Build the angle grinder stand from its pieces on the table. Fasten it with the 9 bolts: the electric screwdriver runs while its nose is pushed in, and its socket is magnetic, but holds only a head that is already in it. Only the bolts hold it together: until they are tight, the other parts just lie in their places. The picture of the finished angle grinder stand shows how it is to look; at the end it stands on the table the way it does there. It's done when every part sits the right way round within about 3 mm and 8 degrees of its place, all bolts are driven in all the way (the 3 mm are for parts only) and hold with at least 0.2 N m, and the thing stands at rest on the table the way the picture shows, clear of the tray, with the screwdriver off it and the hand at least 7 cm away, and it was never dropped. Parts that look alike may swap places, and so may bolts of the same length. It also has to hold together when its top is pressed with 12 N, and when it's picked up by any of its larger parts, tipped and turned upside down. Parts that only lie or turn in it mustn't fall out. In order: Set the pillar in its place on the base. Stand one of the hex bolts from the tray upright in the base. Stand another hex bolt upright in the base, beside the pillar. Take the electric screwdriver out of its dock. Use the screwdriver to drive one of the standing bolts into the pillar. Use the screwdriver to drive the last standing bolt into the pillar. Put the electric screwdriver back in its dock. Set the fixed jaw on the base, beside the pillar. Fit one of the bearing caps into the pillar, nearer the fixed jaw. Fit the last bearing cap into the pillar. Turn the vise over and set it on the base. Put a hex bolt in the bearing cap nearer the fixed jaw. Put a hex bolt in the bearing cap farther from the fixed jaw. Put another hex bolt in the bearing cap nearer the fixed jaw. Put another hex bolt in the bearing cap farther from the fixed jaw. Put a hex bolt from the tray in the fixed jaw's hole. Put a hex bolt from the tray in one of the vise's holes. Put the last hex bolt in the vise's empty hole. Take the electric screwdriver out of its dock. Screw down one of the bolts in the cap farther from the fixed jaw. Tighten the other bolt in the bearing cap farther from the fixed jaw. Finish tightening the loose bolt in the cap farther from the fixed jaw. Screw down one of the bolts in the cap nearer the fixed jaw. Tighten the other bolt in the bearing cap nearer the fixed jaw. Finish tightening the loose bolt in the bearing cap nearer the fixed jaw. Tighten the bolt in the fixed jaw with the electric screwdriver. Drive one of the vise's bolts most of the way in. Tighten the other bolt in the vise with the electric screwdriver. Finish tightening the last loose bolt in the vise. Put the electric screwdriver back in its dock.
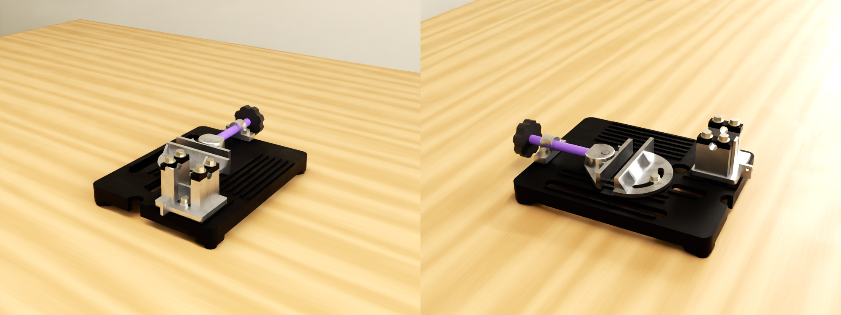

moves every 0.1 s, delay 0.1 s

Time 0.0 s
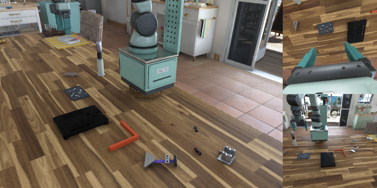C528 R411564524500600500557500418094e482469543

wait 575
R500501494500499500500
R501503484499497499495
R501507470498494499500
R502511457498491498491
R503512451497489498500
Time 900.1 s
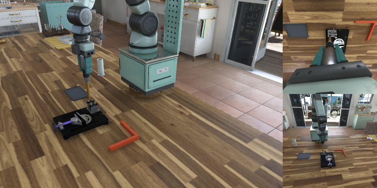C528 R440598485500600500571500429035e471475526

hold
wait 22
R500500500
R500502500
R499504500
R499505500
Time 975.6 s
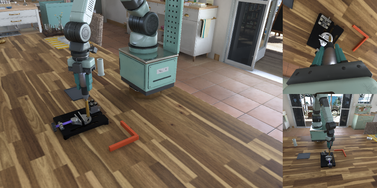C528 R443608464500600500598499480034e465485509

R500504500
hold
hold
R499503501
hold
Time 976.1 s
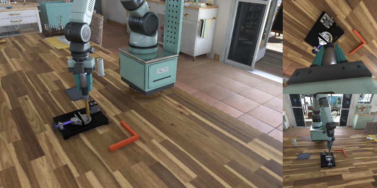C528 R443609464500600499600500493034e464486509

hold
hold
hold
hold
hold
hold
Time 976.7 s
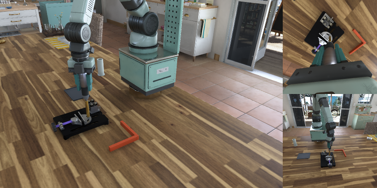C528 R443609464501600499600499493034e464486509

hold
R500498501501501501500
R500492500501503501500
R499491500501508500500
R499492498500514500500
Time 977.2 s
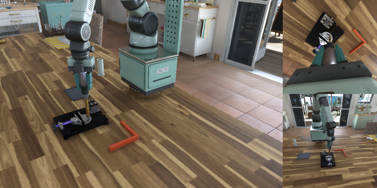C528 R443607464500600500599500490034e465485510

R497496498500519500500
R497498498500520500500
R497499498500519500500
R497498498500519500500
R497498498500518500500
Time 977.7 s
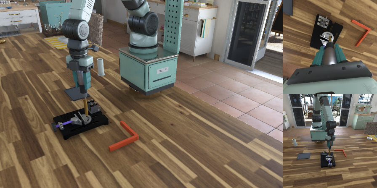C528 R441606463500600500591500458034e467484509

R498499498500516500500
R499500499500511500500
hold
hold
hold
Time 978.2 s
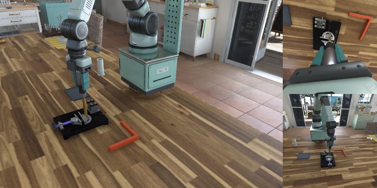C528 R441606462500600500581500441034e468485507

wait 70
R503500497503500501500
R506501493506500502500
R509502490509499503500
R510502490510499503500
R508503492508499502500
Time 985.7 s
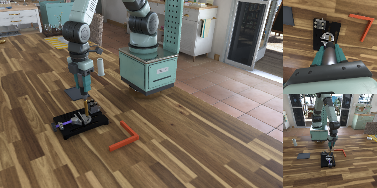C528 R444607459497599512581509442034e472488500

R505504495504499501500
hold
hold
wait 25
R500500500
R499502501
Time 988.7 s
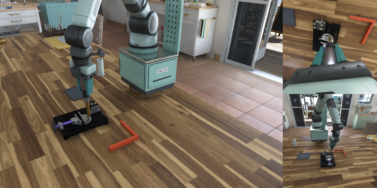C528 R445608457496599515582512443034e473489497

R498504501
R498504501
R499504501
R500505502500500501500
R500505502
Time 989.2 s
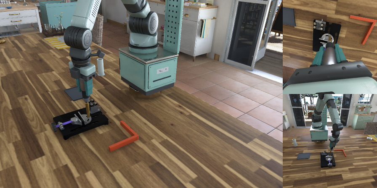C528 R444609458496599515582512443034e472490497

hold
R501504501
hold
R500503501
R500502503497501499500
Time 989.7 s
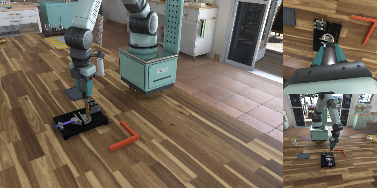C528 R444610458496599516581513443034e472490496

R499500505496501499500
R499500505496501499500
R498501506496500498500
R498501506495500498500
R498501506495500498500
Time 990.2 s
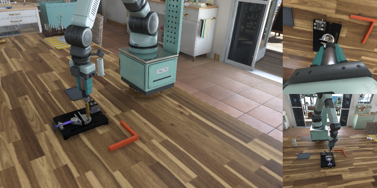C528 R444609461498600508581506442034e470487501

R498500506496500499500
R498501506496500499500
R498501505495501499500
R497501505496501499500
hold
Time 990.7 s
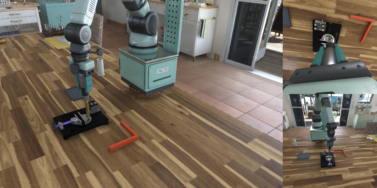C528 R443609464500600501581501441034e468486505

hold
hold
hold
hold
hold
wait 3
